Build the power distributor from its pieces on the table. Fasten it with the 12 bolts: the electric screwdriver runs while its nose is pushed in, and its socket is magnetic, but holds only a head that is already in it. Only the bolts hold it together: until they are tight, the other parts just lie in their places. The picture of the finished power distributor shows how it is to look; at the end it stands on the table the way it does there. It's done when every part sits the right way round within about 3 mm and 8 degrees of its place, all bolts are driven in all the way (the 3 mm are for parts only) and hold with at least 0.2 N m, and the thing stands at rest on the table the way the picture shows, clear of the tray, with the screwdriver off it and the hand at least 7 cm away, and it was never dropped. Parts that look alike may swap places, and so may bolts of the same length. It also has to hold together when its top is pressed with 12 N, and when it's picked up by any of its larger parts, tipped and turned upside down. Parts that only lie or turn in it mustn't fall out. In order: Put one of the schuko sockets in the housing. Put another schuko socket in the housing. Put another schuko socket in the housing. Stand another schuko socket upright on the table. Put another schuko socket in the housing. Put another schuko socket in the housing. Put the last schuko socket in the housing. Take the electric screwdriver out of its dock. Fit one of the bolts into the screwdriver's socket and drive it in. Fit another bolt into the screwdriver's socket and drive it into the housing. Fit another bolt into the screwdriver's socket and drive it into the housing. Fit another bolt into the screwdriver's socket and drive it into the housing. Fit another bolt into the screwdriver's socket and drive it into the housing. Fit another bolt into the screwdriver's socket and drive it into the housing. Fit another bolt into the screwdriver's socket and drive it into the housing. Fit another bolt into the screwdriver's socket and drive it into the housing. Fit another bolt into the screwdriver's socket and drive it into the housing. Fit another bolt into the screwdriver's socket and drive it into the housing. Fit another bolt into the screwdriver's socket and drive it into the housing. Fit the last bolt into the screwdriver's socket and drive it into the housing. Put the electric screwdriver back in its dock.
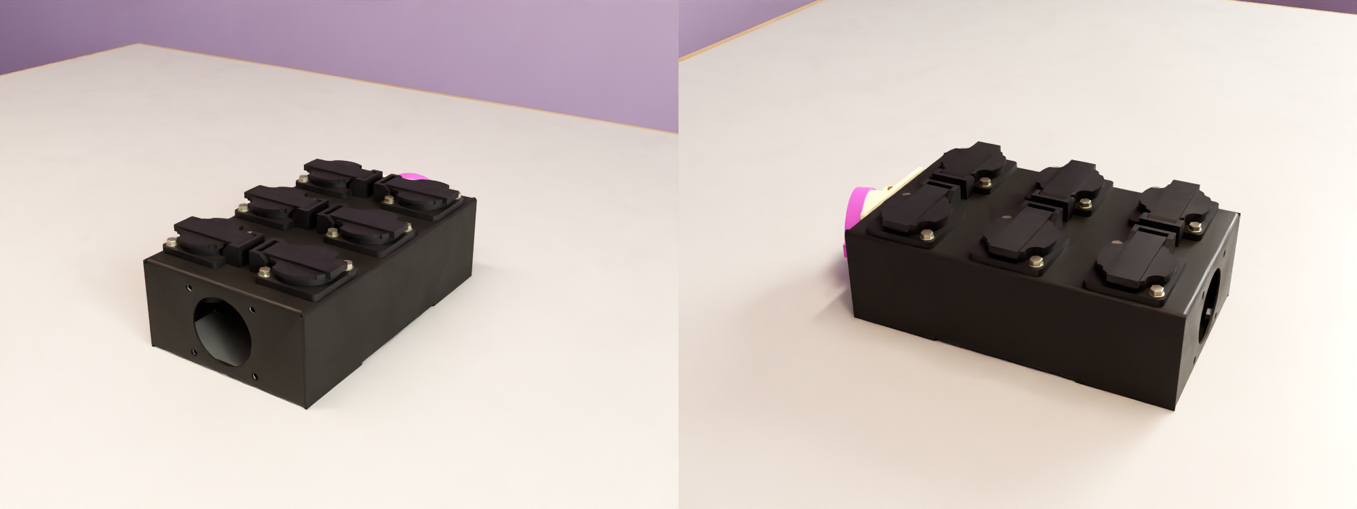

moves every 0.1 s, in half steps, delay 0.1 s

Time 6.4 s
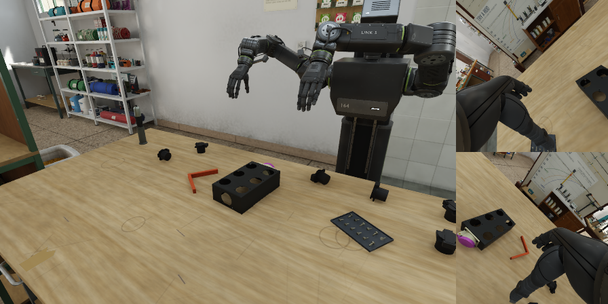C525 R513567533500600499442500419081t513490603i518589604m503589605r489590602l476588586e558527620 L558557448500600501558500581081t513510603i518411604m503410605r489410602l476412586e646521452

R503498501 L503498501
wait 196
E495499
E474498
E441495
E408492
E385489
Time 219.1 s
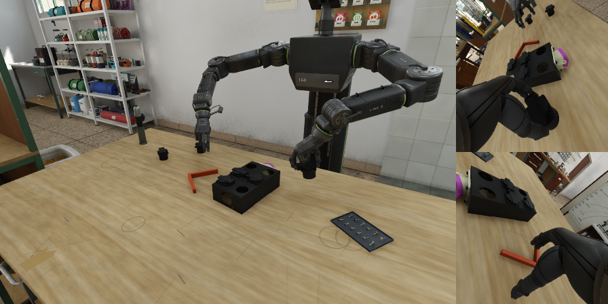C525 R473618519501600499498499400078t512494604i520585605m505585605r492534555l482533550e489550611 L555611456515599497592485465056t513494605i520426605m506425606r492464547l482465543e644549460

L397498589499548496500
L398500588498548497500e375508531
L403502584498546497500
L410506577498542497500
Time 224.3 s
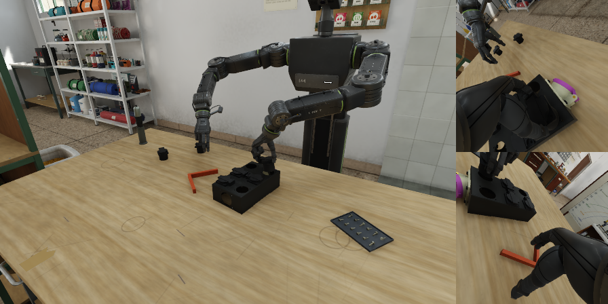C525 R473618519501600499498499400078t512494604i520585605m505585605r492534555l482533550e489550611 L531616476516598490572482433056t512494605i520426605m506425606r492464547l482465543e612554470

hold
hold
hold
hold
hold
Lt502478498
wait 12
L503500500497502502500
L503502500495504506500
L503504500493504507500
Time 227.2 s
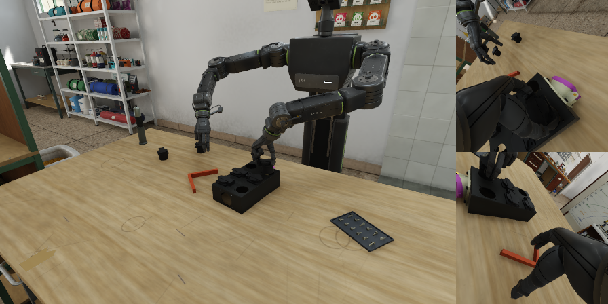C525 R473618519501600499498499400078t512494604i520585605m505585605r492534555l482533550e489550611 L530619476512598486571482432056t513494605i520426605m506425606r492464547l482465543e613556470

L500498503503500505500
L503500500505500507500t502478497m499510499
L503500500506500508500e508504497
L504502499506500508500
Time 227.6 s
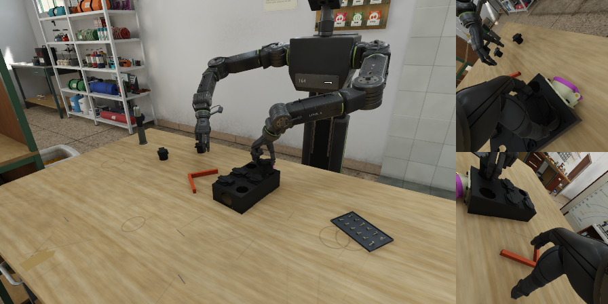C525 R473618519501600499499499400078t512494604i520585605m505585605r492534555l482533550e489550611 L530619476509599488572486432056t513495604i519427605m505426606r492464547l482465543e614556470

L504502499509500509500
L504502499509500509500
L506502498509500509500m500508499
L506502498507500507500i500510500
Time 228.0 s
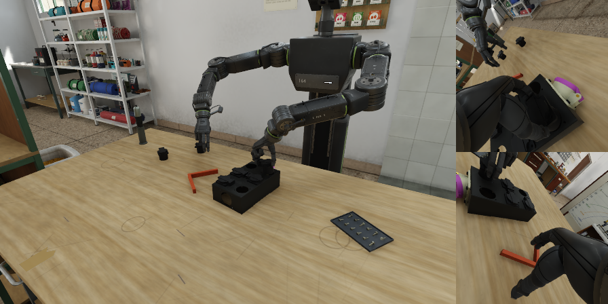C525 R473618519501600499499499400078t512494604i520585605m505585605r492534555l482533550e489550611 L531620476504600493572492431056t513496604i519427605m505427606r492464547l482465543e616558469

L506504498509500509500t501477498
L506504498507500510500
L506506498507500510500
L506506498507500510500
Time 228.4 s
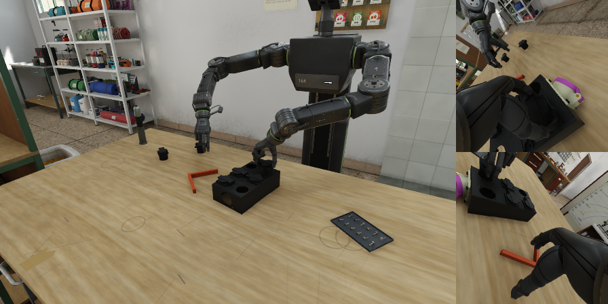C525 R473618519501600499499499400078t512494604i520585605m505585605r492534555l482533550e489550611 L531620475500600496572497431056t513496604i520427605m505427606r492464547l482465543e618560469

L506506498509500509500
L506510498507500507500
L506512498
L504514499
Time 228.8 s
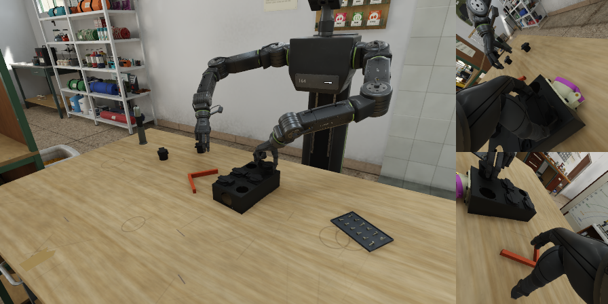C525 R473618519501600499498499400078t512494604i520585605m505585605r492534555l482533550e489550611 L532622475496600500572503431056t513495604i520427605m505426606r492464547l482465543e620562469

L504514499t500477498
L504514502i499511500
L504514502
L503512500m500509499
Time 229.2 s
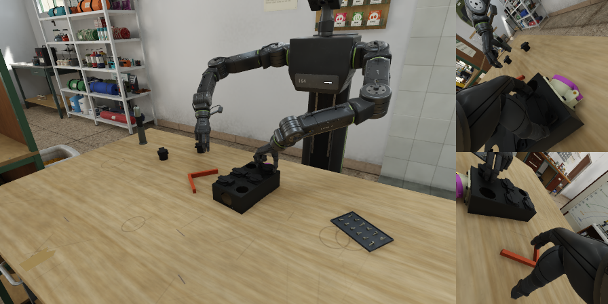C525 R473618519501600499498499400078t512494604i520585605m505585605r492534555l482533550e489550611 L532625475496600500572503431056t513495604i520426606m505426606r492464547l482465543e620564469

L503512500
L501508502
L501508502m500510498
hold
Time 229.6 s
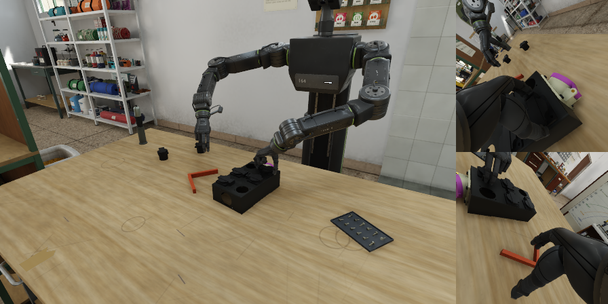C525 R473618519501600499498499400078t512494604i520585605m505585605r492534555l482533550e489550611 L532627475496600500572503431056t513495604i520426606m506426606r492464547l482465543e619565470

hold
Lt501477498
hold
hold
hold
Lm499509499
hold
hold
hold
Lm500509499
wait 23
Lt501477498
hold
hold
hold
hold
hold
hold
hold
hold
hold
hold
hold
hold
hold
hold
hold
hold
hold
hold
Li499511499
hold
hold
hold
hold
hold
hold
hold
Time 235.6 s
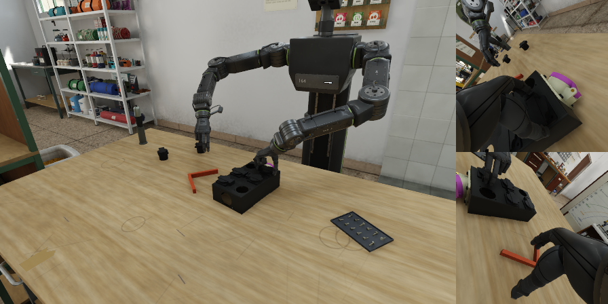C525 R473618519501600499498499400078t512494604i520585605m505585605r492534555l482533550e489550611 L532627475496600500572503431056t513495604i520427605m506426606r492464547l482465543e619565470

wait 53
Lt500486499i499507500m500505499
L503498500t500498500i500501500m500501500
Lt500501500i500499500m500499500
Lt500501500i500498500m500498500
Lt500501500i500498500m500498500
Lt500502500i500497500m500497500
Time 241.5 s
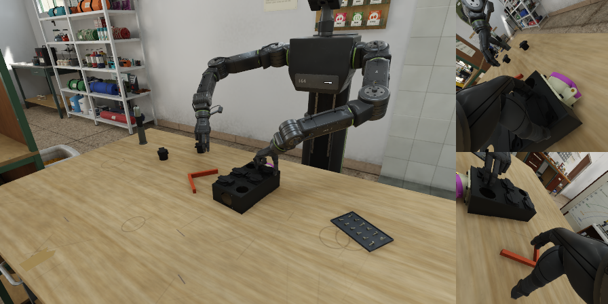C525 R473618519501600499498499400078t512494604i520585605m505585605r492534555l482533550e489550611 L532627475496600500572503431061t513498604i520424605m506424605r492464547l482465543e619565470

Lt500506500i500494500m500494500r500501502l500501502
Li500495500m500495500r500501503l500502503
Lt500503500r500503504l500502505
Lr500501505
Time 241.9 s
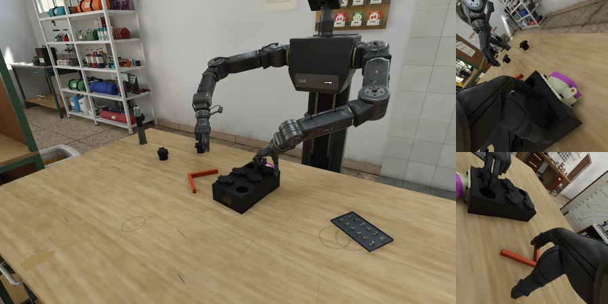C525 R473618519501600499498499400078t512494604i520585605m505585605r492534555l482533550e489550611 L532627475496600500572503431072t513504604i520419605m506419606r492466550l482467546e619565470

hold
Lr500499503l500500501
Lt500499500r500500502l500500501
L503498500r500500502l501500501
L503490500l501500502
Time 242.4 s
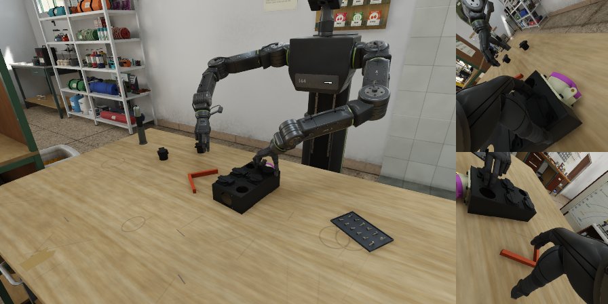C525 R473618519501600499498499400078t512494604i520585605m505585605r492534555l482533550e489550611 L532627475496600500572503431071t513503604i520419605m506419606r492466555l482467549e619565470

L503474500
L503458500500496500500
L503452500500490500500e510470486
L503452500500478500500
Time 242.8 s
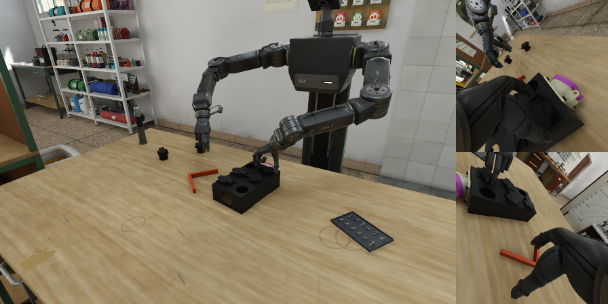C525 R473618519501600499499499400078t512494604i520585605m505585605r492534555l482533550e489550611 L532622475496600500574503433071t513502604i520419605m506419606r492466555l482467550e621563468

L503462500502458499500
L503468500502440499500
L504474502502426499500
L504472502502422499500
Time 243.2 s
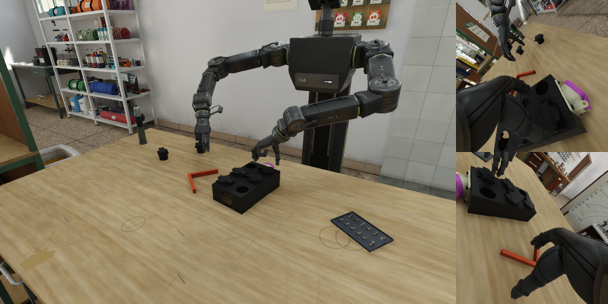C525 R473618519501600499498499400078t512494604i520585605m505585605r492534555l482533550e489550611 L532616474498600499591502458071t513502604i520419605m506419606r492466555l482467550e626557465

L502472503503420498500
L500472503503420498500
L500474500504420499500
L500476500503424500500e493494500
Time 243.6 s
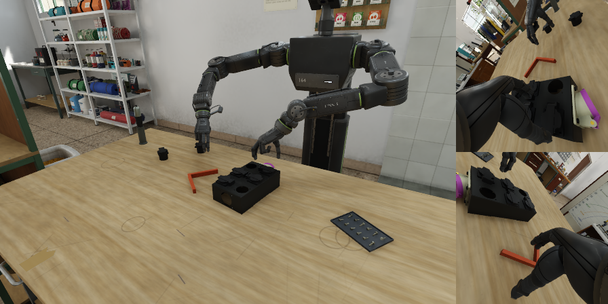C525 R473618519501600499498499400078t512494604i520585605m505585605r492534555l482533550e489550611 L532612475500600500600500503071t513502604i520419605m506419606r492466555l482467550e628552463

L502480499501438502500
L501484502500456500500
L501490502500476500500
L503496500
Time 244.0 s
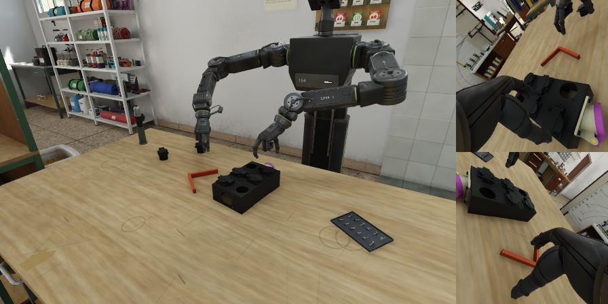C525 R473618519501600499499499400078t512494604i520585605m505585605r492534555l482533550e489550611 L532609474500600500595500532071t513502604i520419605m506419606r492466555l482467550e626551463

L503500500500496500500
hold
hold
hold
hold
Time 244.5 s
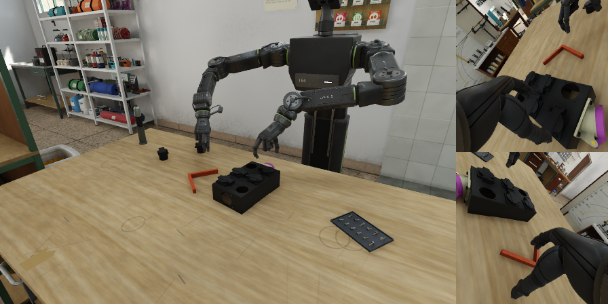C525 R473618519501600499498499400078t512494604i520585605m505585605r492534555l482533550e489550611 L532609474500600500594500534071t513502604i520419605m506419606r492466555l482467550e626552463

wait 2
B499501500
B494509500
B486522500
B477534500
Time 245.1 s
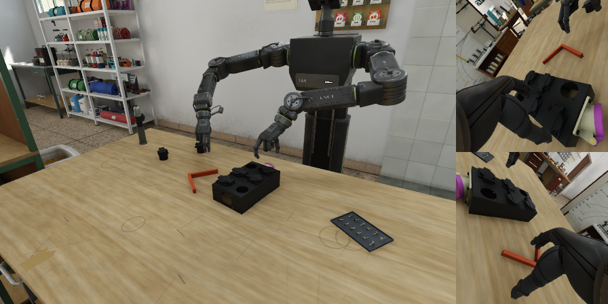C525 R479619519501600499498499400078t512494604i520585605m505585605r492534555l482533550e494550611 L537610474501600500594499534071t513502604i520419605m506419606r492466555l482467550e631552463

B472542500
B471543500
L501498502 B475538499
B482527499
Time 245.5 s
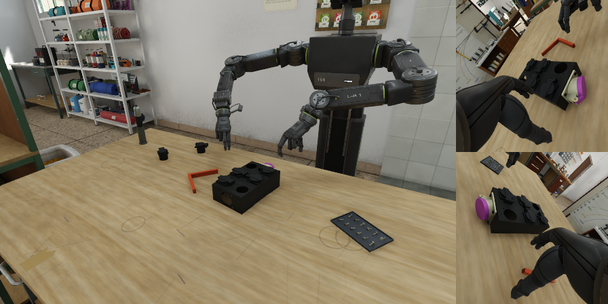C525 R500617518500600499499499400078t512494604i520585605m505585605r492534555l482533550e514550610 L559609474499600500594501534071t513502604i520419605m506419606r492466555l482467550e652552462

B492513500
hold
hold
hold
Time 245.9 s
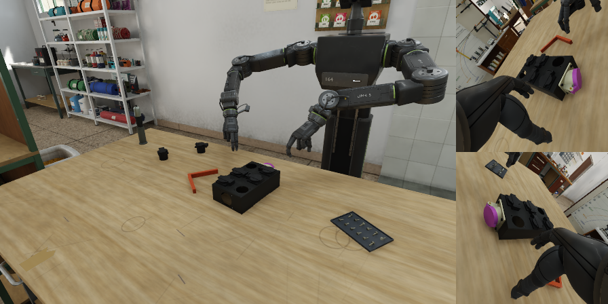C525 R502618518501600499498499400078t512494604i520585605m505585605r492534555l482533550e518550609 L560610473500600500594500533071t513502604i520419605m506419606r492466555l482467550e655552462

hold
hold
hold
hold
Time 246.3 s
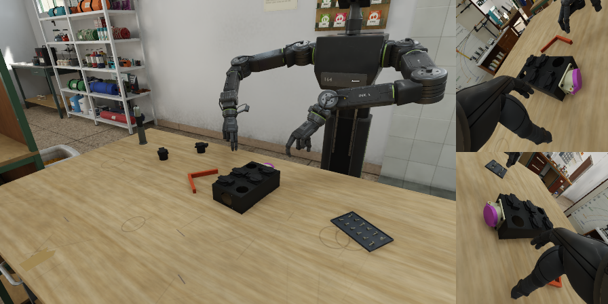C525 R503618518501600499498499400078t512494604i520585605m505585605r492534555l482533550e518550610 L561609473500600500594500533071t513502604i520419605m506419606r492466555l482467550e655552462

hold
hold
hold
hold
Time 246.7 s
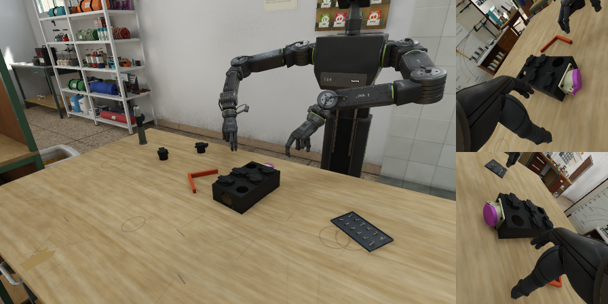C525 R502618518501600499498499400078t512494604i520585605m505585605r492534555l482533550e518550610 L561609473500600500594500533071t513502604i520419605m506419606r492466555l482467550e655552462

hold
hold
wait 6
R501498504t500503500i500497500m500498500
R487498519500502500500t500505501i500497501
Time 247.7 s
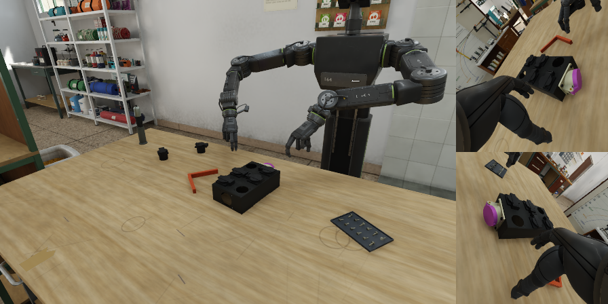C525 R502618518501600499498499400078t512494604i520585605m505585605r492534555l482533550e518550610 L561609473500600500594500533071t513502604i520419605m506419606r492466555l482467550e655552462

R469498542500506500500t500515502i500493501m500493500r500500498l501500499
R445494571500510500500t501527501i499487502m500487500l501500498
R428490591500512500500t502539495i499480500m500481498r500500497
R417490604501514502500t502534492i499481499m500482498l500500498
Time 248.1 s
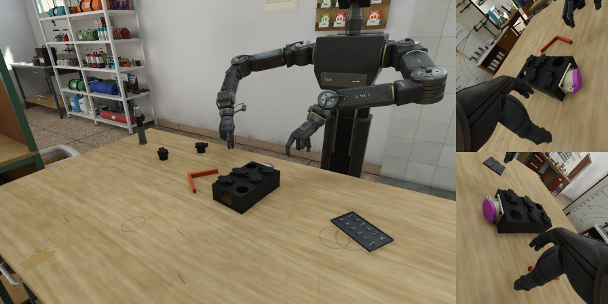C525 R496618526501600499495499400047t513514606i519574607m505574605r492534554l482533548e519548616 L561609473500600500594500533071t513502604i520419605m506419606r492466555l482467550e655552462

R414490606501516502500t499490498i501498498m500497500r500500502l500500502
R414490606501516502500t499472502i501511499m500509501r500500502l500500502
R412488607501516502500t499467503i501517500m500515501
R412488607501514502500i500511500r500500501l500500501
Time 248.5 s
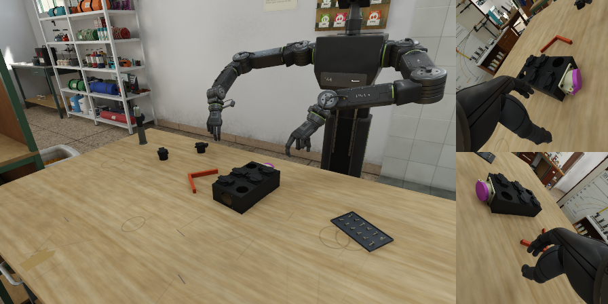C525 R479616545500600499485499401051t513509605i520573606m505572605r492534554l482533549e522545625 L561609473500600500594500533071t513502604i520419605m506419606r492466555l482467550e655552462

R412488607501514502500
R419492600500514500500
R429500590500514500500
R451514562
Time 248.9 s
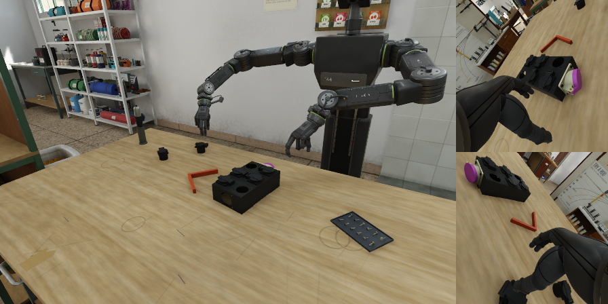C525 R466615561501600499478499402064t513501605i520577606m505578605r492534555l482533550e523544628 L561609474500600500594500533071t513502604i520419605m506419606r492466555l482467550e655552462

R473528534501506502500
R492526513
hold
R501504502
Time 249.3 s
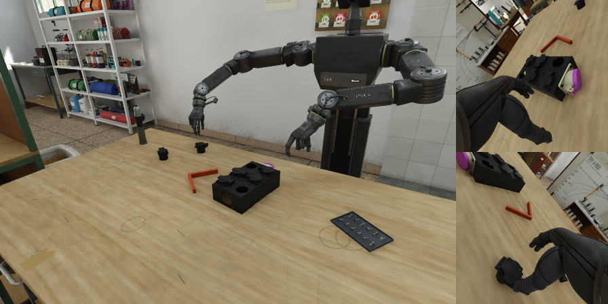C525 R461619567500600499475499403064t513501605i520577606m505578605r492534555l482533550e523545627 L561609473500600500594500533071t513502604i520419605m506419606r492466555l482467550e655552462

hold
R503498500
hold
hold
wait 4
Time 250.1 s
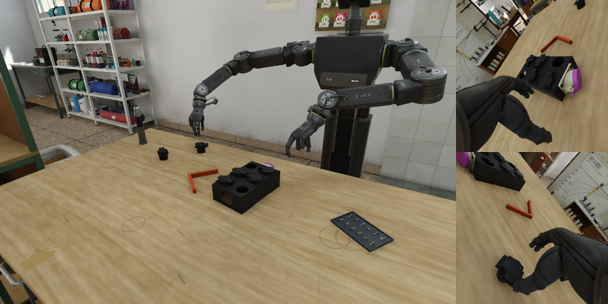C525 R461619567500600499475499403064t513501605i520577606m505578605r492534555l482533550e522546627 L561609473500600500594500533071t513502604i520419605m506419606r492466555l482467550e655552462

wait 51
R503508500
R501524502
R500542503
R498556501e492528469
R497558500
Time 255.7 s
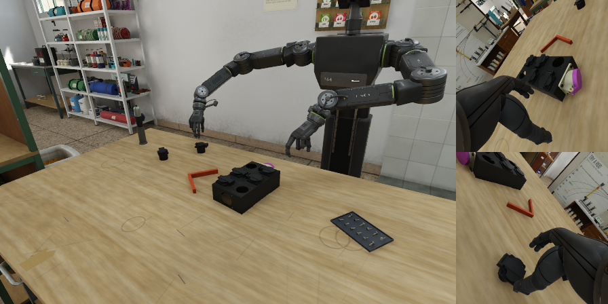C525 R461624567500600499475499403064t513501605i520577606m505578605r492534555l482533550e522549624 L561609473500600500594500533071t513502604i520419605m506419606r492466555l482467550e655552462

R500552500
R500542500
R503534500
R504526499
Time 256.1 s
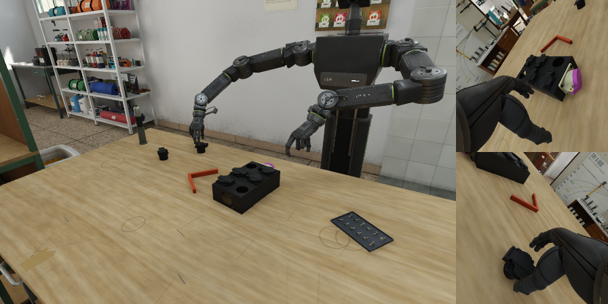C525 R460634567500600499475499403064t513501605i520577606m505578605r492534555l482533550e521553620 L561609473500600500594500533071t513502604i520419605m506419606r492466555l482467550e655552462

hold
R503506500500502500500
hold
hold
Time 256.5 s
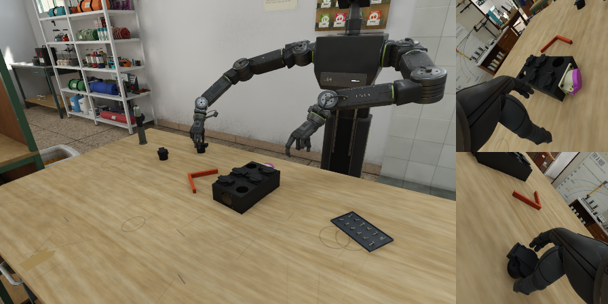C525 R460636567500600499474499403064t513501605i520577606m505578605r492534555l482533550e521555619 L561609473500600500594500533071t513502604i520419605m506419606r492466555l482467550e655551462

hold
Rt500505500i500496500m500495500
R503496500
Ri500496500m500495500
Rt500504500i500496500m500495500
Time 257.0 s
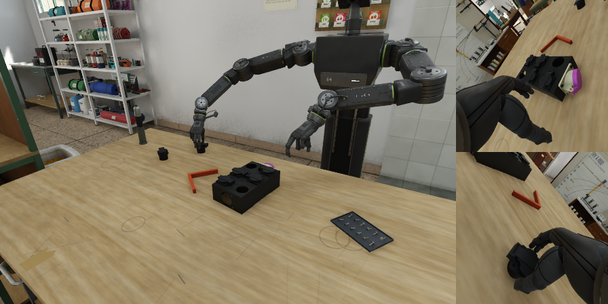C525 R460636567500600499474499404056t513505605i520574606m505573605r492534555l482533550e521555619 L561609473500600500594500533071t513502604i520419605m506419606r492466555l482467550e655551462

Rt500504500i500496500m500495500
Rt500504500i500496500m500495500
Rt500504500i500496500m500495500
Rt500504500i500496500m500501500
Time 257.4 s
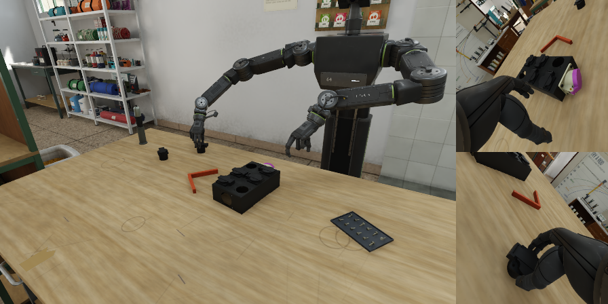C525 R460636567500600499474499404047t513509605i520570606m505568605r492534555l482533550e521554619 L561609473500600500594500533071t513502604i520419605m506419606r492466555l482467550e655551462

Rt500504500i500495500m500501500
Rt499500500i501500500m500499500
Rt500508499i500496499m500495499r500500499l500500499
Rt501516498i499492499m500491499r500500498l500500498
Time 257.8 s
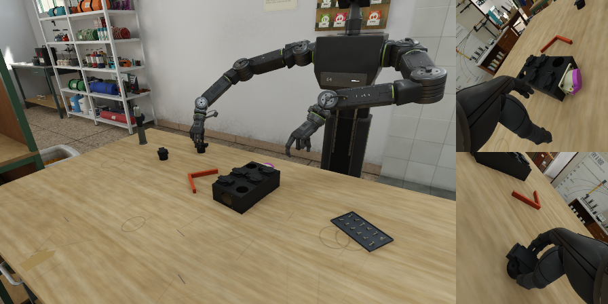C525 R460636567500600499474499404045t513511605i520568605m505568605r492534555l482533550e521554619 L561609473500600500594500533071t513502604i520419605m506419606r492466555l482467550e655551462

Rt502522496i499489499m500489498r500500497
Rt502520496i499490499l501500498
Rt501521496i499488498m500487497r500500498l501500498
Rr500500498
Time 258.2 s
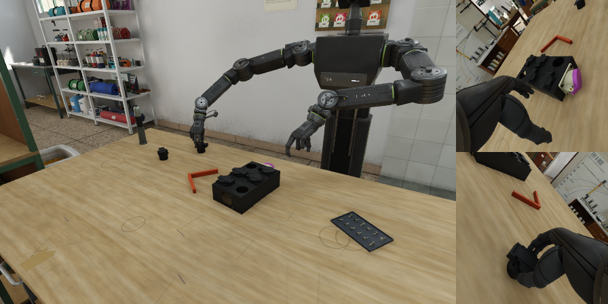C525 R460636567500600499474499404041t513513604i520567605m505567605r492534552l483533547e521554619 L561609473500600500594500533071t513502604i520419605m506419606r492466555l482467550e655551462

Rr500500498l500500498
Rm499489497r500500498l500500498
Rt502521495r500500498
Rr500500498l500500498
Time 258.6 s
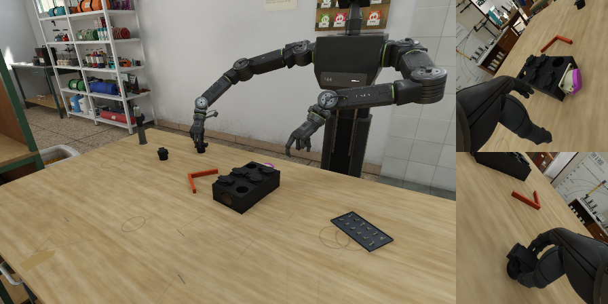C525 R460636567500600499474499404041t512513604i520566605m505566605r492533550l482533545e521554619 L561609473500600500594500533071t513502604i520419605m506419606r492466555l482467550e655551462

Rr500501498l500501498
Rt503521496
hold
Rr500501499l500501499
hold
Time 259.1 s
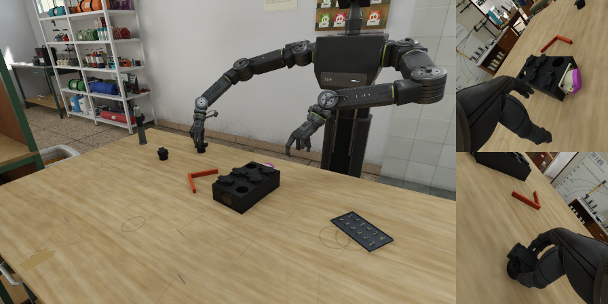C525 R460636567500600499474499403041t513513604i520566605m505566605r492534548l482534543e521554619 L561609473500600500594500533071t513502604i520419605m506419606r492466555l482467550e655551462

hold
Rr499501500
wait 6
Rt501521495
Ri499488498
hold
Rt502521496
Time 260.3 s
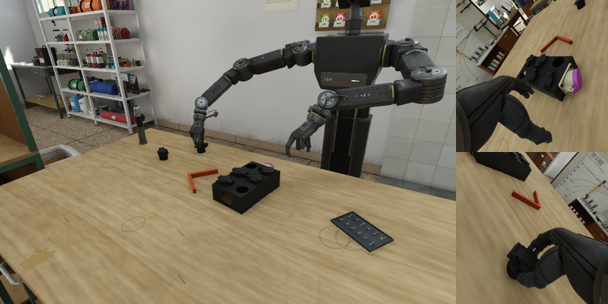C525 R460636567500600499474499403040t513513604i520566605m505566605r491536547l482535543e521554619 L561609473500600500594500533071t513502604i520419605m506419606r492466555l482467550e655551462

Rm500489497
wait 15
R503490500
R506470501
R511448492
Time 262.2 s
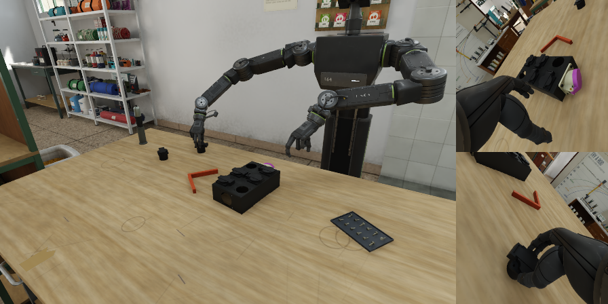C525 R460635567500600499474499403041t513513604i520566605m505566605r491536547l482535543e521554620 L561609473500600500594500533071t513502604i520419605m506419606r492466555l482467550e655552462

R524428475503504500500
R536418454503508500500
R547412439504510499500i498488498
R555414429503512498500
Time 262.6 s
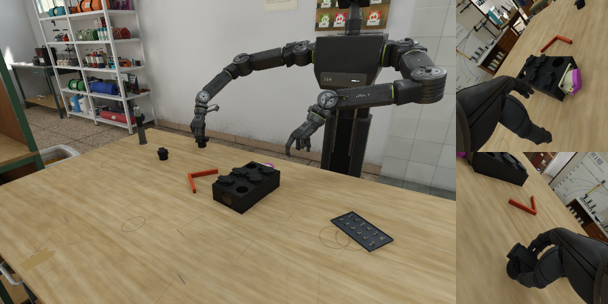C525 R464624562500600501471501404040t513513604i520566605m505565605r491536547l482535543e522546625 L561609474500600500594500533071t513502604i520419605m506419606r492466555l482467550e655551462

R560424420503514498500
R566442411503516498500
R573460406504516499500
R576476401506516498500
